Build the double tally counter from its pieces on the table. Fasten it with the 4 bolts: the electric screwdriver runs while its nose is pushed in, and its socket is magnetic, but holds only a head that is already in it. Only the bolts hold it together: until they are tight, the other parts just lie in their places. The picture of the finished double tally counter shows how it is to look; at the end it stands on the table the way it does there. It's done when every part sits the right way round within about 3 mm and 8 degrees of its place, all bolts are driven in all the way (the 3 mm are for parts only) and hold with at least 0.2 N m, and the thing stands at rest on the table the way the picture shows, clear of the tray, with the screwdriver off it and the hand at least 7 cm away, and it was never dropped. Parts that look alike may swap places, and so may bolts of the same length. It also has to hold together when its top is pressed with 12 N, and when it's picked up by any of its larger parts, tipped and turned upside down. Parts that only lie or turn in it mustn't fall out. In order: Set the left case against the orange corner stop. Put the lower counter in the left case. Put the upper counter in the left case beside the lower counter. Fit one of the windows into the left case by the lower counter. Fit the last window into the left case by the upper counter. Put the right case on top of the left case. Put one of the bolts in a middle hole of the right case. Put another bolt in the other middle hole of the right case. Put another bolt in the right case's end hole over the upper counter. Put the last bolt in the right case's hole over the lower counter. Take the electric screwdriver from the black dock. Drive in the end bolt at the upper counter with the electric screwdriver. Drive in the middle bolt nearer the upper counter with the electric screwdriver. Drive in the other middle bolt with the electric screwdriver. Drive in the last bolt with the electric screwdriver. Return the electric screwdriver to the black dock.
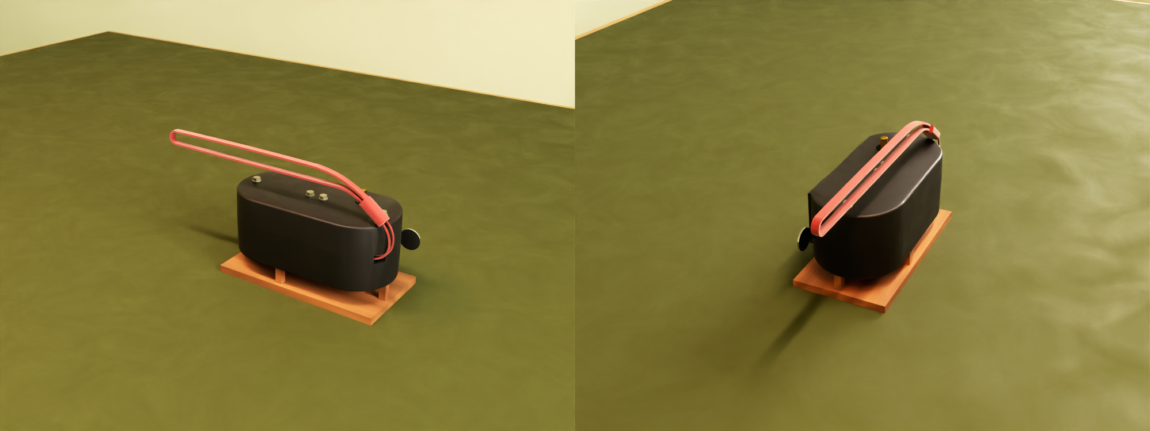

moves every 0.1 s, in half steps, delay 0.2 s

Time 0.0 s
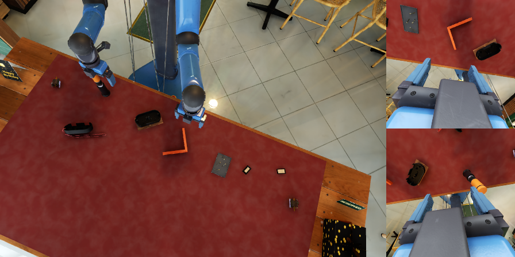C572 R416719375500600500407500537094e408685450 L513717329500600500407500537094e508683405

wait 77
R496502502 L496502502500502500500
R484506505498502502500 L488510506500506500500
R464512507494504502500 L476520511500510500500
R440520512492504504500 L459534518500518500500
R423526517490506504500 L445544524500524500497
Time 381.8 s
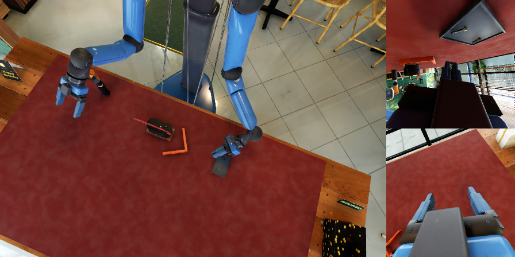C572 R387716335459567438416500555084e443721429 L546772303426558466519469407006e563724397

L461490524485526481500
L461490524485524483500
L461492524487524482500
L461492524485526481500
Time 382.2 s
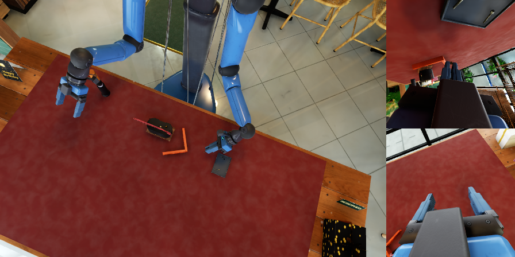C572 R386716335459567438416500555084e443721429 L537769309429565473494457410006e560724402

L459490526485526481500
L459490526485526483500
L461490524485526481500
L461492522485526481500
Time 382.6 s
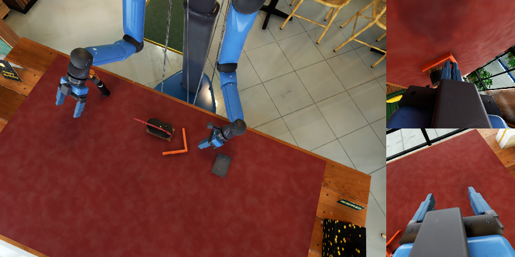C572 R386716335459567438416500555084e443721429 L528768314435573479471450418006e558725406

L461492522485526483500
L461490524485526483500
L461488524485524481500
L463490524485524481500
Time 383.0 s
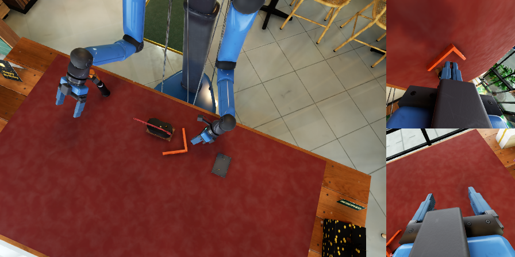C572 R386716335459567438416500555084e443721429 L519766319442580482448447433006e557725409

L463490524485526481500
L461490522487526480500
L461490522487526480500
L461490522485526483500
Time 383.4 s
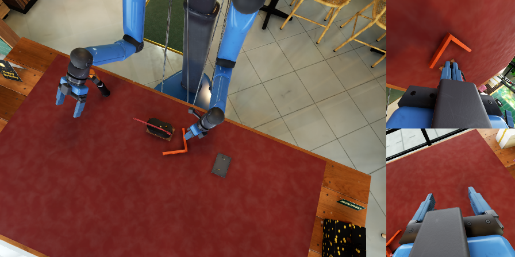C572 R386716336459567438416500555084e443721429 L511764325452586483429450451006e557725412

L461490522485526483500
L461490522485526481500
L463490520485524481500
L461488518485524483500
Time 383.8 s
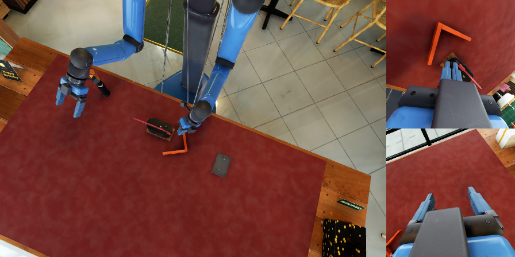C572 R386716335459567438416500555084e443721429 L502762329462590482414458472006e557725412

L461488518485526483500
L461490520485526481500
L463490522485526481500
L463488522487526480500
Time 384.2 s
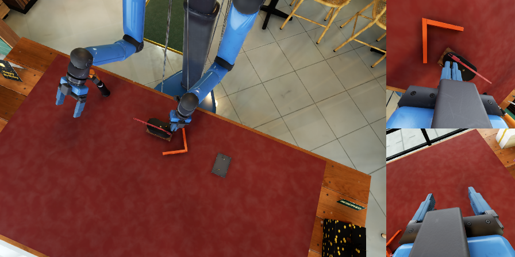C572 R386716335459567438416500555084e443721429 L493759333471593477405469494006e555725410

L461486520487526480500
L463486520485524481500
L463488520485524481500
L463490520487524482500
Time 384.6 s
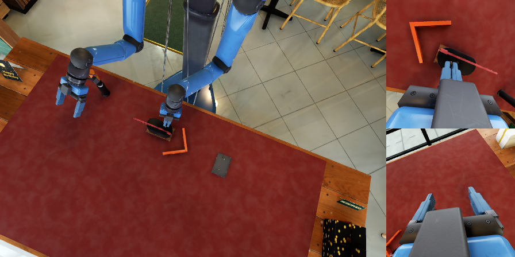C572 R386716336459567438416500555084e443721429 L485757338481594472402485516006e552725408

L469498515489522484500
L476508511492516488500
L486512507494508494500
L496514502
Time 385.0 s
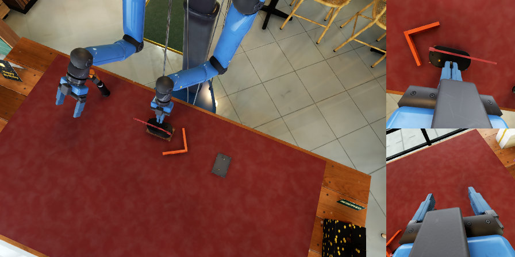C572 R386716336459567438416500555084e443721429 L478756342488593465406500533006e548725406

hold
hold
L500500500
hold
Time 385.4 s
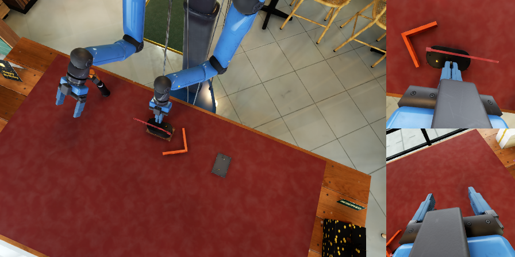C572 R386716335459567438416500555084e443721429 L477758342488593464406502535006e547725407

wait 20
L500502500
L498506498
L498514496
L500520494
L500520496
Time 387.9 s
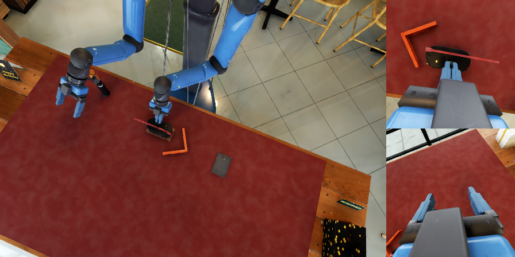C572 R386716336459567438416500555084e443721429 L476759342488593464406501535006e547725407

L500518496
L500514498
L498510500500502500500
L500506500
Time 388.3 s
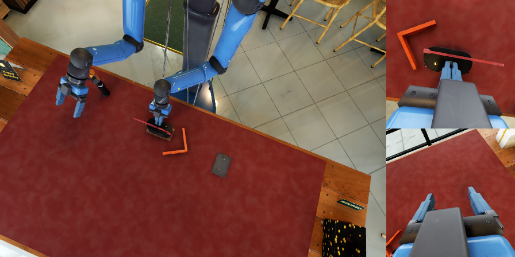C572 R386716335459567438416500555084e443721429 L476763341488593464406502535006e548725407

L500504500
L500506500
hold
L500506500
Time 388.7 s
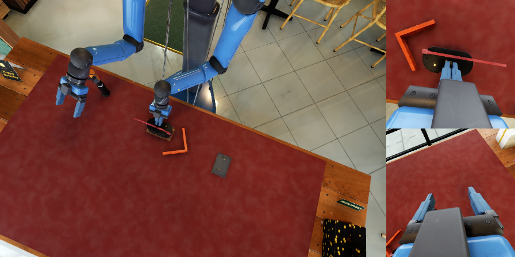C572 R386716336459567438416500555084e443721429 L476765341488592464407501535006e548725407

hold
hold
hold
hold
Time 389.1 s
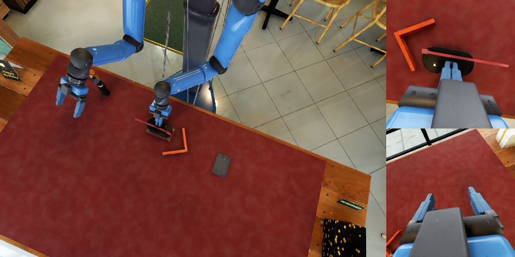C572 R386716335459567438416500555084e443721429 L476766341488593464407502535006e548725407

hold
L500500500
L500502500
hold
L500502500
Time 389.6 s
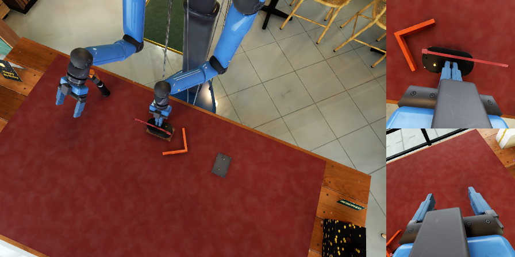C572 R386716335459567438416500555084e443721429 L476765341488593464406502535006e548725407

L500502500
L500502500
L500502500
hold
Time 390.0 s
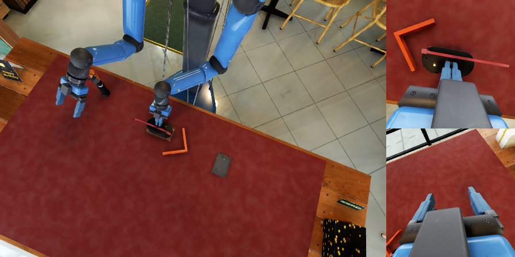C572 R386716336459567438416500555084e443721429 L476766341488593464406502535006e548725407

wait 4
L500502500
hold
L500504500
hold
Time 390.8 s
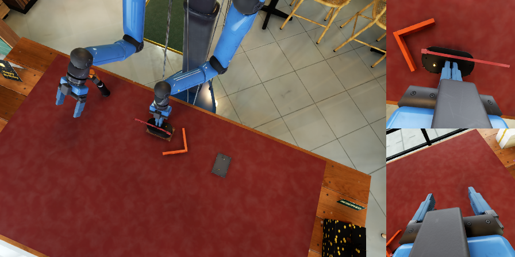C572 R386716336459567438416500555084e443721429 L476766341488593464406502535006e548725407

L500502500
L500500500500500500514
L500500500500500500505
hold
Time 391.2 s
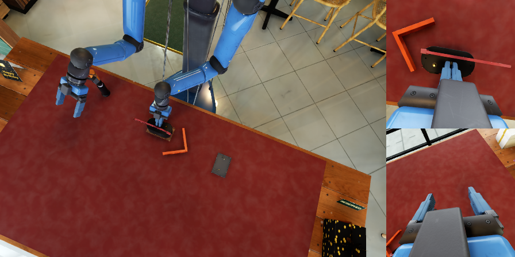C572 R386716336459567438416500555084e443721429 L476767341488593464406502535006e548725407

hold
hold
hold
hold
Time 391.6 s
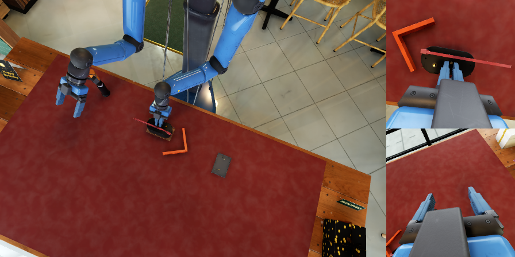C572 R386716335459567438416500555084e443721429 L476767341488593464406502535011e548725407

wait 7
L500496502
L502492504
L502484504
L504476506
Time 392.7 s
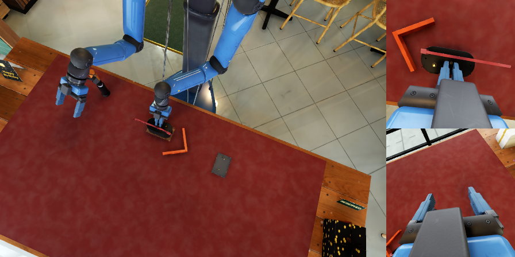C572 R386716335459567438416500555084e443721429 L476767341488593464406502535011e548725407

L504466510
L504460512500500500511
L504454512
L504454512500500500519
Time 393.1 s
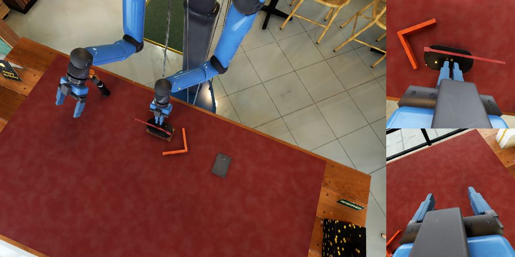C572 R386716335459567438416500555084e443721429 L477762342488593464407501536011e548725407

L502466510
L500480506
hold
hold
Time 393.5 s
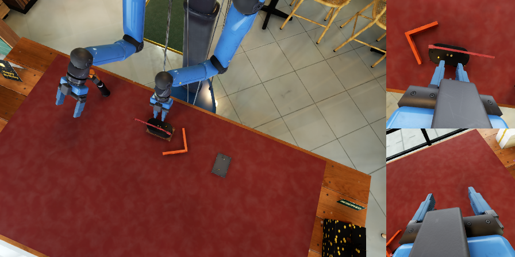C572 R386716336459567438416500555084e443721429 L478753345488592464407501536030e548725407

hold
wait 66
L502500498502496502500
L506502496504492504504
L512506490510488508500
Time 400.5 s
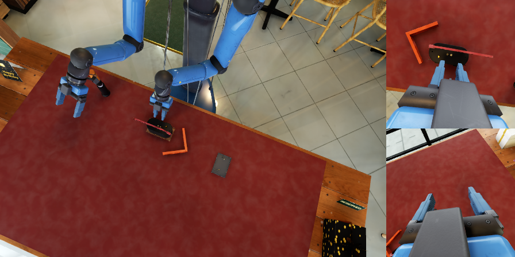C572 R386716335459567438416500555084e443721429 L478752345488593464407501536030e548725407

L517510483515482513500
L521512479517476517500
L523512479519476517500
L521512479519476517500
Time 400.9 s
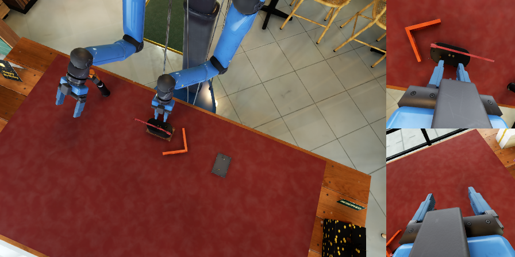C572 R386716336459567438416500555084e443721429 L480753343485594470404493526034e548725407

L519512477519474517500
L519512477519474517500
L519510477519476517504
L519512479519476517500
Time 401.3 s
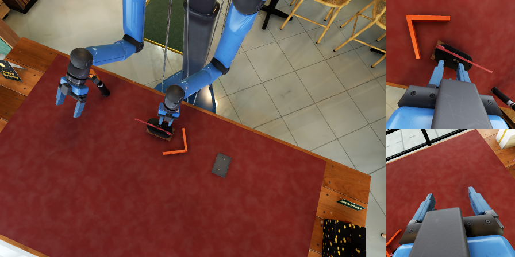C572 R387716335459567438416500555084e443721429 L485756338477595480403478505034e550725405

L519512479519474517500
L519512479519474517500
L519512479519476517500
L519512479519476517500
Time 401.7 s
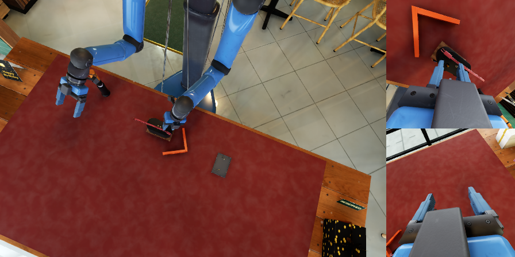C572 R386716335459567438416500555084e443721429 L489759333467594489408466482035e551725404

L519510479519474517500
L519510477519474517500
L519510477519476517500
L519510477521476517505
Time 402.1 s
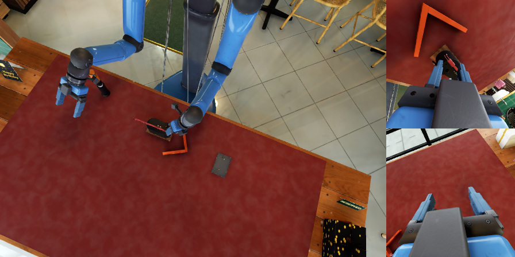C572 R386716335459567438416500555084e443721429 L493761328456590495419458459038e552724402

L519510475519474517503
L521510475519474517500
L521510477519476517503
L519510477519476517500
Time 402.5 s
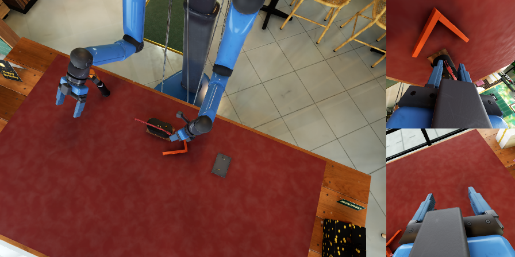C572 R386716335459567438416500555084e443721429 L497764323445584499434456439039e553724400

L519510475519474517500
L519508473519474517500
L521506475519476517500
L521506475519476515500
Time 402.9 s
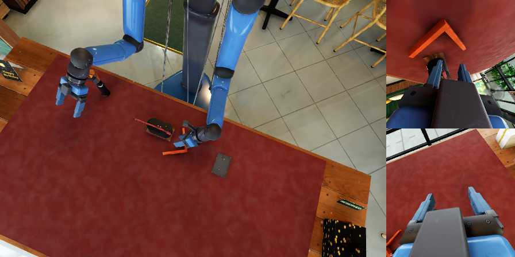C572 R386716335459567438416500555084e443721429 L501766317434576499454459421042e554724397

L519508475519474515505
L519510473519474517500
L521508473519476517497
L521508473519476517500
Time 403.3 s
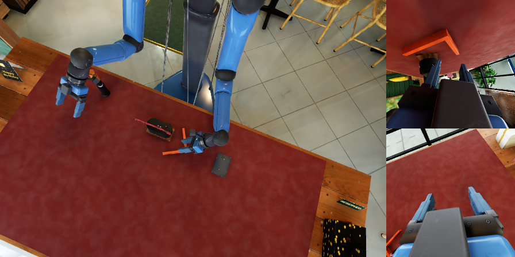C572 R386716335459567438416500555084e443721429 L506768312426567496475467409047e556723394

L521508473519474517500
L521508473519474517507
L521508473519474517500
L521508473519476515500
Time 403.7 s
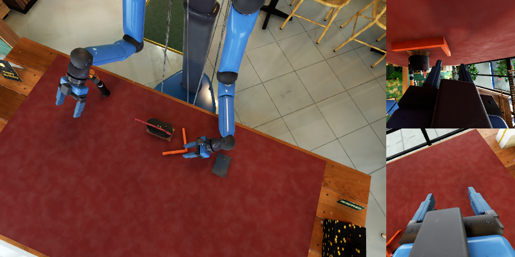C572 R386716335459567438416500555084e443721429 L510770305418557490497480402044e558722390

L521508475517476515500
L517506481513480514500
L512504488508488510500
L508502492506494504500
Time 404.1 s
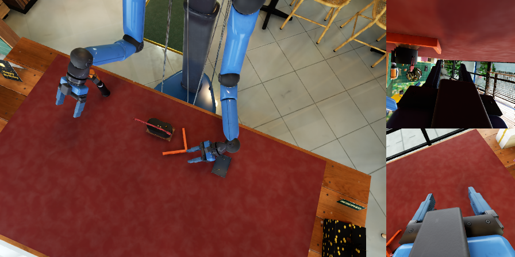C572 R386716335459567438416500555084e443721429 L515771299414548482518495402044e559721387

hold
hold
hold
hold
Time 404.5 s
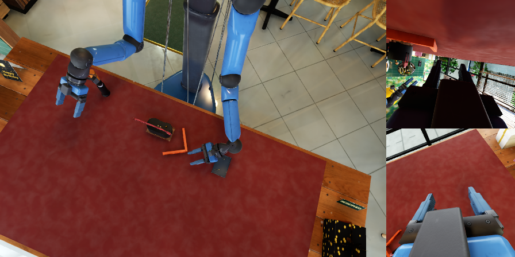C572 R386716335459567438416500555084e443721429 L517772297413546479524501403044e560721386

hold
B499503499
B497510496
B495517492
B493524489
B491530486
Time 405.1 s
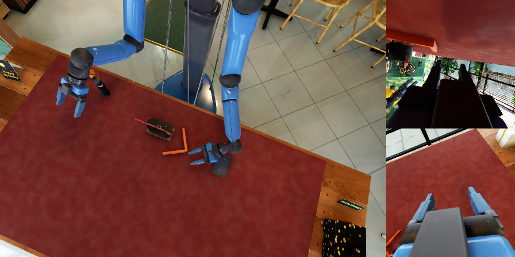C572 R387716336459567438417500555084e445721429 L517772297414546480523500403044e562721385

B489535483
B488540481
B487544479
B486547478
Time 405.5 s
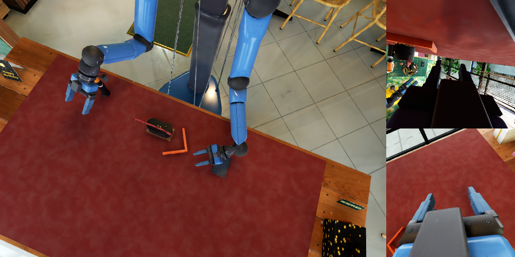C572 R396716340456567440419500559084e457721431 L525772296413546483519500402044e572721382

B485549477
B485551476
B485550476
B485549477
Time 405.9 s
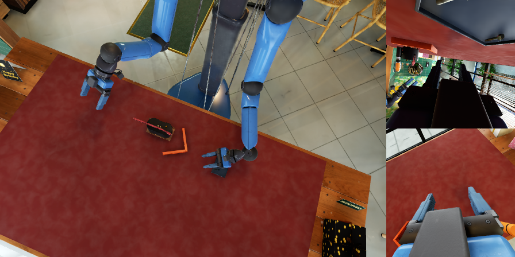C572 R410716347453567443423500564084e478721433 L536772294412546489512500401044e589721376

B486547479
B487544480
B489539481
B490534483
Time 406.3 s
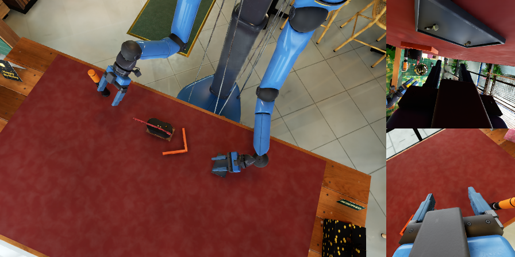C572 R426716352449567447428500569084e499721433 L547772290411546496505500400044e606721369

B491529486
B493523489
B495516493
B497508496
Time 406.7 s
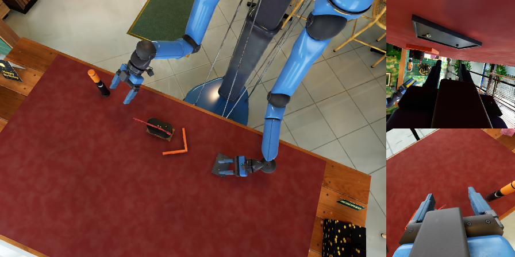C572 R438715355446567450432500573084e514721433 L555772287411546500500500400044e618721363

hold
hold
hold
hold
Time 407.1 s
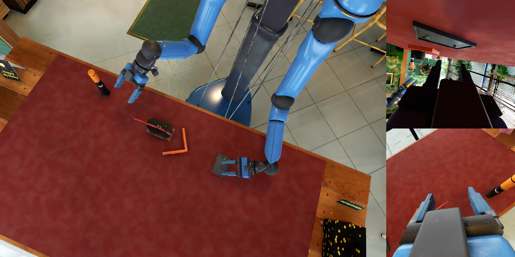C572 R441715356445567450433499574084e519721432 L557772286411545502498500400044e621721361

hold
hold
hold
hold
